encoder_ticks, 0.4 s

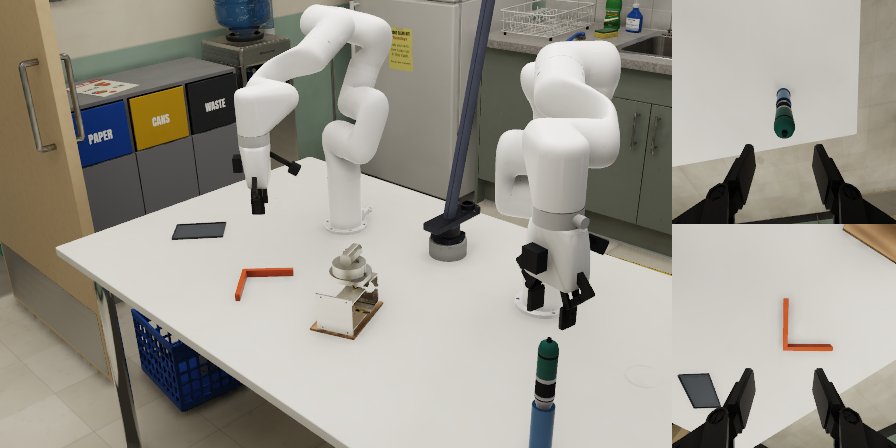R joints -10 -24 18 142 8 61 -132, 403 -270 210, 0 0 -100, 70 71 0, 60. L joints -22 8 -11 95 1 77 135, 496 609 305, -1 1 -100, 21 98 1, 60. Camera 1446 1161 953, -61 -67 -42, -73 69 -5
1939,1780,2253,3663,2139,2742,542,60,1800,2135,1918,3132,2060,2927,3582,60

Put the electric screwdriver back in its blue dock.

done
